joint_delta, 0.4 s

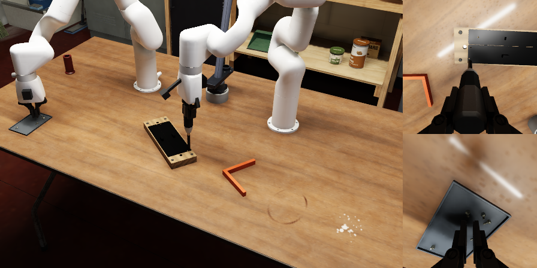R joints -31 23 2 120 3 36 113, 509 -573 43, 4 3 -100, -57 82 0, 8. L joints 42 -10 -9 133 -2 54 1, 412 99 202, 4 -3 -100, -55 -84 0, 30. Camera 1548 773 1049, -71 -39 -58, -48 88 0

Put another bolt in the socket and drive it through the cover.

R500500500500500500500501 L500492501508499499501470
